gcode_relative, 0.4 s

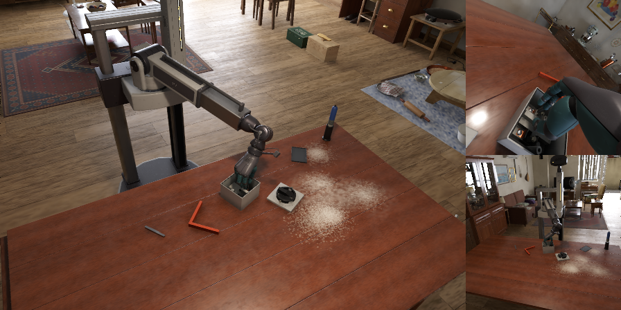R 711 177 864, 1 0 -100, 36 -93 0, 26, tips 15 27 122, 24 68 123, 6 68 123, -9 32 78, -18 32 70. Base. Camera 1565 -387 1919, -65 37 -66, 47 88 3

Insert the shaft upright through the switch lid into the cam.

G91 G1 X0.4 Y-0.1 Z0.5 A0.0 B0.0 C0.0 S40.0
M100 (thumb) -1.1 -17.6 1.9
M100 (index) -2.3 19.9 0.2
M100 (middle) -1.5 -13.1 -9.4
